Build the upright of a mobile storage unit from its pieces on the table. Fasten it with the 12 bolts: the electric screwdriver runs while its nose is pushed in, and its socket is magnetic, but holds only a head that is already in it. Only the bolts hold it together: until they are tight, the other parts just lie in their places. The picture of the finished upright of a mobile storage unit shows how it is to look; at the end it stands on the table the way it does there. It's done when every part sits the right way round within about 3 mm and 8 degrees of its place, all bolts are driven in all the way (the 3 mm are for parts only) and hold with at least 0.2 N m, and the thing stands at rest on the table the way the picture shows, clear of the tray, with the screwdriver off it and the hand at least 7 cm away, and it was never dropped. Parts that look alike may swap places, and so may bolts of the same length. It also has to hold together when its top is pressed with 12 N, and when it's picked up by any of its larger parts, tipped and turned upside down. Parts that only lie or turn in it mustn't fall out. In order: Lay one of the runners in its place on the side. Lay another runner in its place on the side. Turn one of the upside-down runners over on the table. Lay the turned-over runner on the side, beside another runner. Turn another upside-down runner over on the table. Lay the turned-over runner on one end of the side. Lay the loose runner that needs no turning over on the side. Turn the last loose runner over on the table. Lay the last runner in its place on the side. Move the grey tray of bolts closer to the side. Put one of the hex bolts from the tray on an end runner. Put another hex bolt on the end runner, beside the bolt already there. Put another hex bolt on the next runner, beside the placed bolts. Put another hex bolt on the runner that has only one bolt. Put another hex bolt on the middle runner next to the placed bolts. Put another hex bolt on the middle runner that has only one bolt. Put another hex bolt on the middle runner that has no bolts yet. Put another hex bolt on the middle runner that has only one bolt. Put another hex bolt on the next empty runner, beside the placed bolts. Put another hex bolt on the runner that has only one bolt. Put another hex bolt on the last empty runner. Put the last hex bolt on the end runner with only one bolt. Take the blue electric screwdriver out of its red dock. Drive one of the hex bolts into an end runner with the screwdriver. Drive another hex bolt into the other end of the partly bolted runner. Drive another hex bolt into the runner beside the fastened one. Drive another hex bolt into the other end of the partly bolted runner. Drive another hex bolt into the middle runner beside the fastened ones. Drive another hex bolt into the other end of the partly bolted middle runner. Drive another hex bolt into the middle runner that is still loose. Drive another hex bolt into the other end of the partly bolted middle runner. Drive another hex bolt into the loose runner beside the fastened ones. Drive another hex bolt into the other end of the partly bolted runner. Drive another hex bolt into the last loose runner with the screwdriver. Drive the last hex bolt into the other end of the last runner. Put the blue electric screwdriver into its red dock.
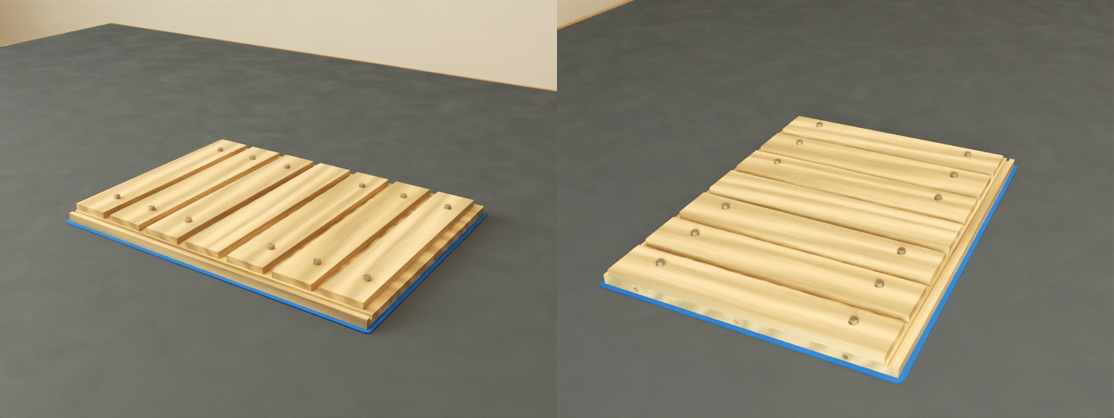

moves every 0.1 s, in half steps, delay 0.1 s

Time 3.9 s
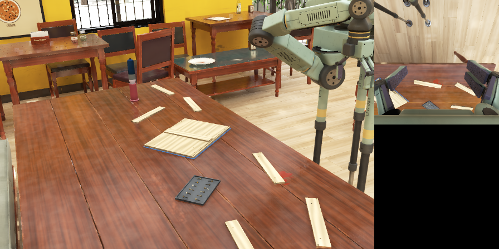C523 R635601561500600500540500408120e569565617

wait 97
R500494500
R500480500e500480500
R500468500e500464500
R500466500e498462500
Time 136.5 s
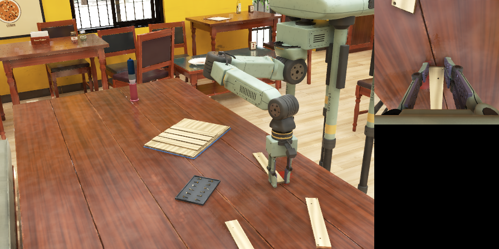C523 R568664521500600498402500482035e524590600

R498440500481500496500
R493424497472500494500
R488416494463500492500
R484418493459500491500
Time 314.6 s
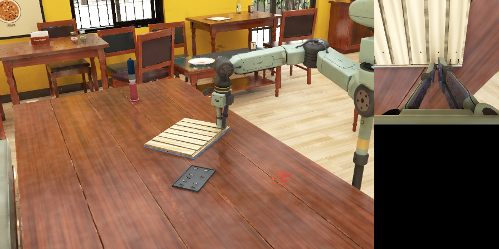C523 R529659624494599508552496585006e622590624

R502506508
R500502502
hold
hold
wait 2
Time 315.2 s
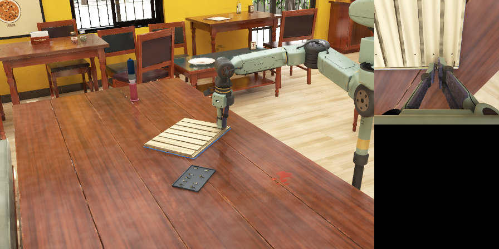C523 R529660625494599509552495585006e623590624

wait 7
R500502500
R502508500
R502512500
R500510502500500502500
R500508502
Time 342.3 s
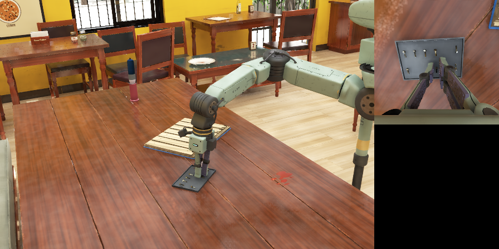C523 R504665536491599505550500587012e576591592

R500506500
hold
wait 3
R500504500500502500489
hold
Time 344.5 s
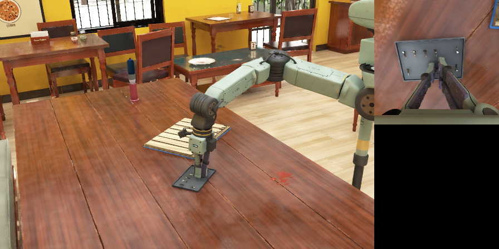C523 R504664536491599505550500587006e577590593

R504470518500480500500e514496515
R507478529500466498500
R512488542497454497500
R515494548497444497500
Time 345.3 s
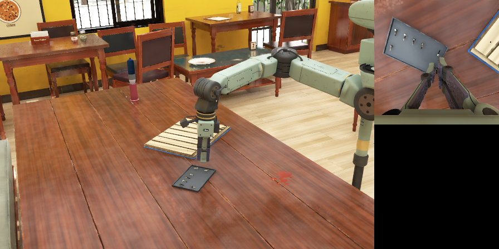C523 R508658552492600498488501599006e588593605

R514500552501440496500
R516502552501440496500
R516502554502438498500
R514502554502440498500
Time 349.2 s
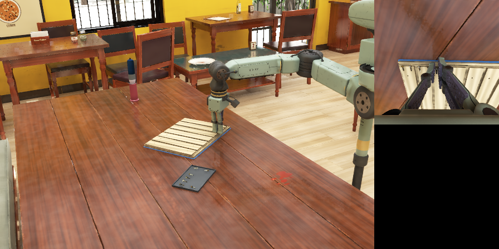C523 R526661614498600507447505415006e616599623

R500510500
R498506500
R496504501
hold
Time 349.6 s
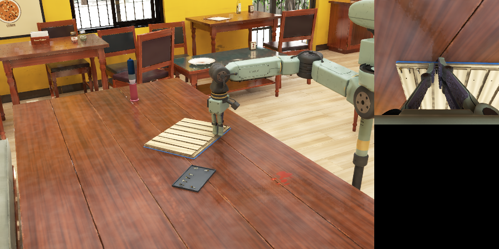C523 R526663614498600506447504415006e617600623

R498502500
R498500500
R496500501
hold
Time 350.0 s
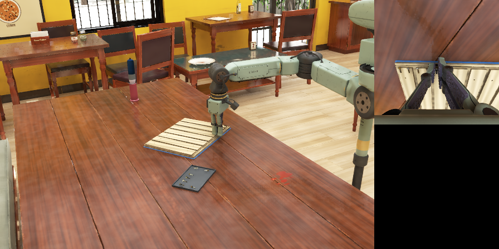C523 R525663615498600506447504415006e616601623

R498500502
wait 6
R498502500
R500502500502500502514
R500502500500500502505
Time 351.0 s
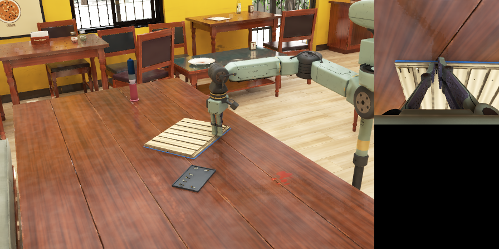C523 R525663615498600506447505415007e616600623

hold
hold
hold
hold
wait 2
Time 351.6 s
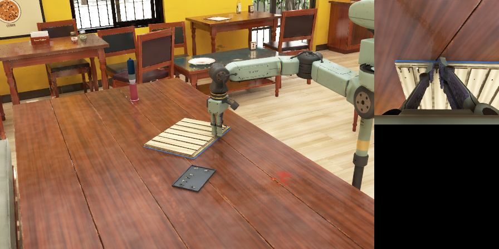C523 R525663615498600506447504415011e616601623

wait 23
R500500500
R500498500
R498494498
R497488495
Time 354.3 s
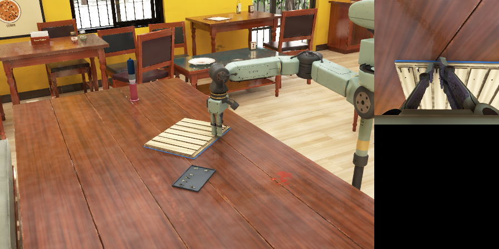C523 R525662615498600506447504415012e616600623

R492484481500498500500
R483484463
R473486445500498500500
R464492430500498500500
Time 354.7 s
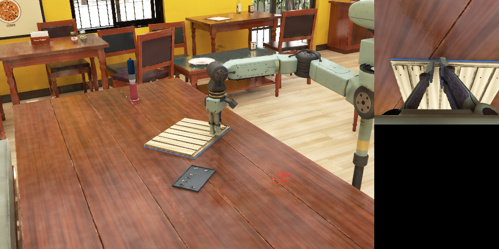C523 R521659607498600506449504414012e612599621

R459498417500498500500
R459500409498498500500
R458500405498496502500
R456498405
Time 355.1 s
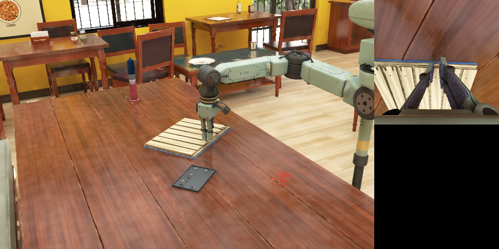C523 R512659588497600505450503413012e599598615

R454498404498496500500
R453500402
R453502402498496502500
R456500403
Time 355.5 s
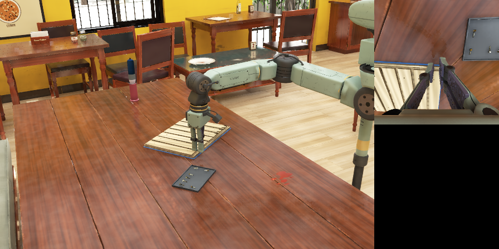C523 R503658569497600504452502412012e589598607

R458498405498498502500
R458498407498496502500
R458500407
R457504411498498502500
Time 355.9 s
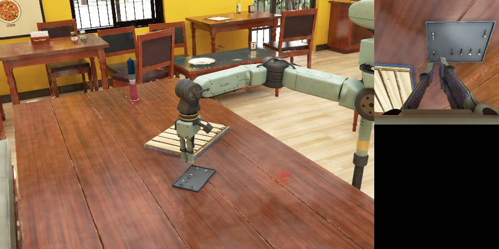C523 R493658546496600504454501411012e573598590

R463506426498498502500
R473508443498498502500
R483510463
R489510480
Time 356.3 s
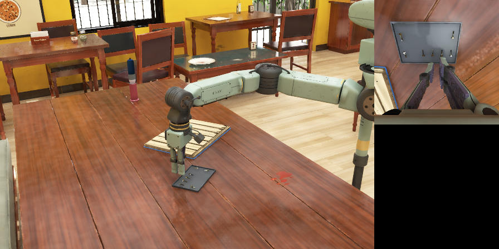C523 R487660533495600503455500411012e566600579

R494506493500498500500
hold
hold
hold
hold
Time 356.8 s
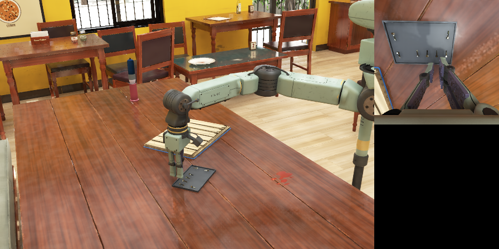C523 R486661532495600503456500410012e566600578

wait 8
R502502500
R509504496500502500500
R519506492500504500500
R524508486500504500500
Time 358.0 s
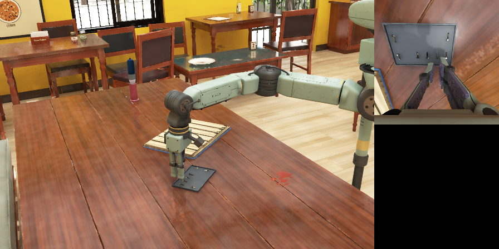C523 R488662531495600503455500411012e566600579

R524510486500504500500
R517512492
R507514496500502500500
R504512499
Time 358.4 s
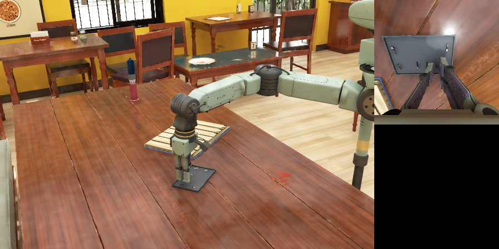C523 R492664529495600503453500412012e567601581

R502510500
R500508502
R500506500
hold
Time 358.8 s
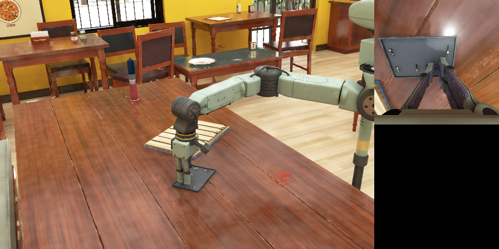C523 R492666529495600503453500412011e567602581

hold
hold
hold
R500504500500500500489
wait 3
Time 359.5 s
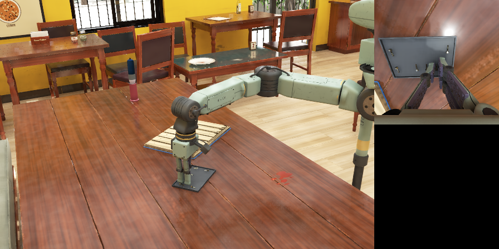C523 R492666529495600502453500412007e567602581

hold
hold
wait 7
R500500502
R500496502
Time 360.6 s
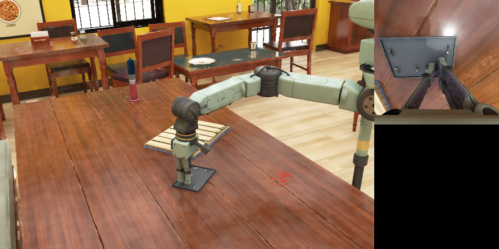C523 R492666529495600503453500412006e567602582

R500486502500502500500
R502472502500504500500
R504466509500512500500
R510474524498528498500e510494516
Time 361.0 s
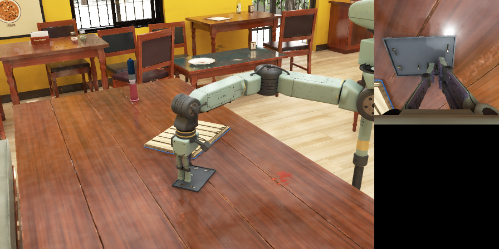C523 R492662529495600503450500413006e568599582

R513482538498542498500
R517490549498554498500
R518494553497560497500
R519500555497562497500
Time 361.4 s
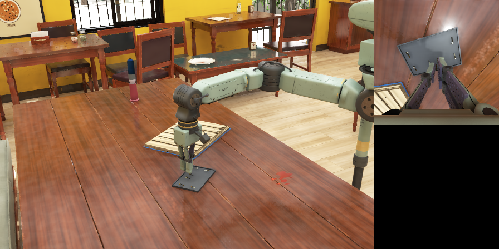C523 R495658538496600502424499435006e573599589

R518500553498562498500
R518500553498560500500
R519500555496562501500
R521500555496562499500
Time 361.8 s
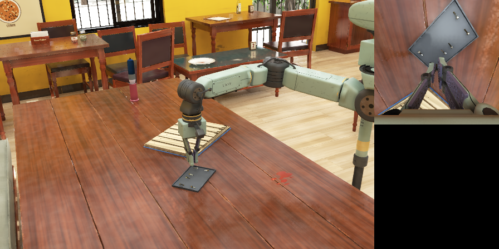C523 R499658550498600501403498477006e579598598

R521500555498560498500
R521500555498560500500
R519500555496562501500e535504537
R518498553496562501500
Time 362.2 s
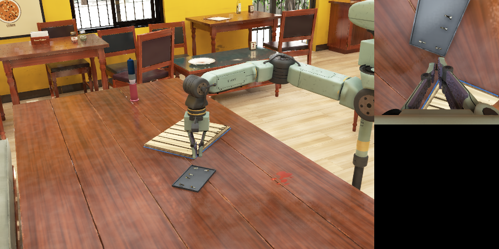C523 R504658562498600500403498523006e587598605

R518502551498562502500
R518504553500562502500
R519500555498560502500
R519498555498562502500
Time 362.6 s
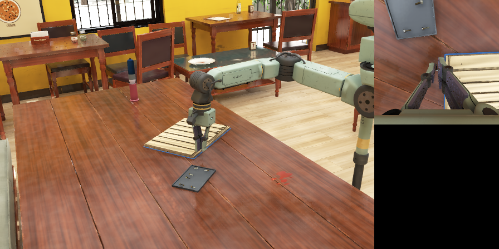C523 R508658574496600499424497564006e594597612

R519498557498562502500
R519498555498560502500
R519498557500562502500
R519500555500562502500
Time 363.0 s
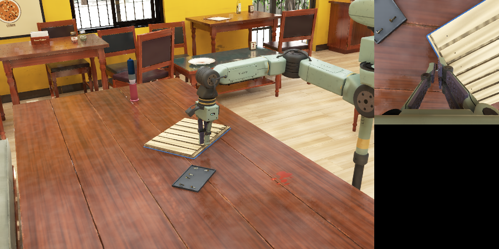C523 R512658587493600501462497592006e602596617

R519500555501562504500
R519500555501560504500
R519500555500562502500
R519500555502562502500
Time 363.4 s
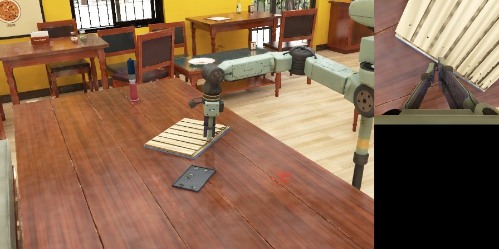C523 R516658599492600504508496600006e609594620

R518502551502556502500
R517506547502550502500
R512510534502536502500
R506510519502522502500
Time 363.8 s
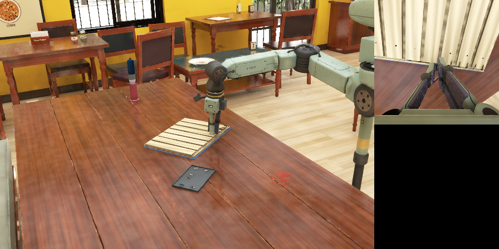C523 R520659609493599508547496588006e613593621

R502508508
R500504502500502500500
hold
hold
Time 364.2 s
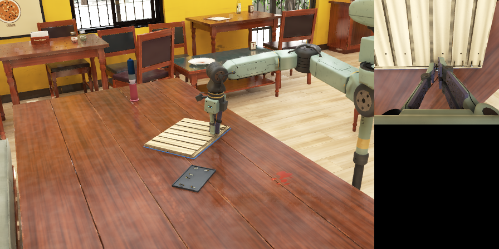C523 R521660611494599509553495585006e613593622

hold
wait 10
R500504500
R500510500
R498512500
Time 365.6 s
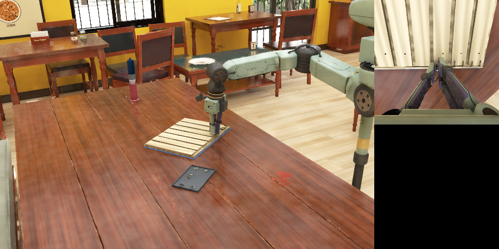C523 R521661611494599509553495585006e613594622

R498510500
R498506502
hold
R498502502
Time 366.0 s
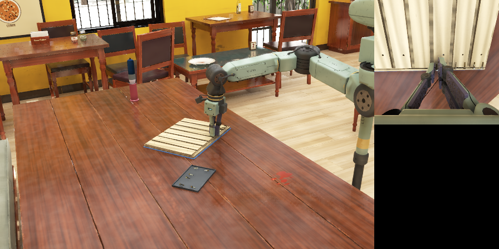C523 R520662611494599509552495585006e613595622

hold
R498502500
R498500500
R498500502
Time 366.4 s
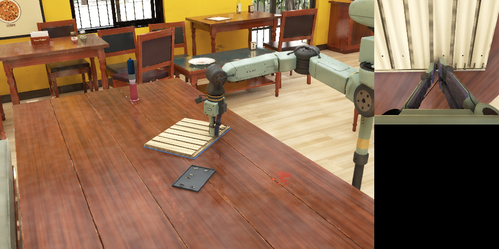C523 R520663611494599509552495585006e613595621

R498500502
hold
hold
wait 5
R500500500500500500514
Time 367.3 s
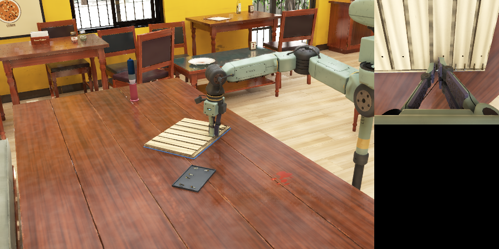C523 R520663612494599509552495585006e612595621

R500500500500500500505
hold
hold
hold
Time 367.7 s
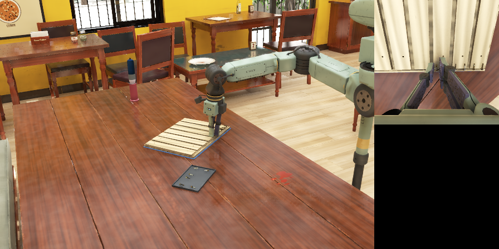C523 R520663612494599509553495585011e612595621

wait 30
R500498500
R498494500
R497488497
R497486488
R494484473498498500500
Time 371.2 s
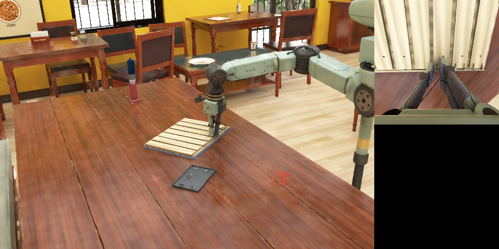C523 R519661611494599509553495585012e612594621

R489486453498496500500
R485492432498494500500
R483498416498492498500
R479500408498492498500
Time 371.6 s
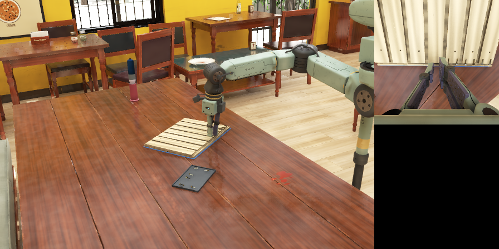C523 R517659602493599508550497586012e609593619

R478498402498494498500
R475498399498494498500
R475498399498492500500
R475498401498492500500
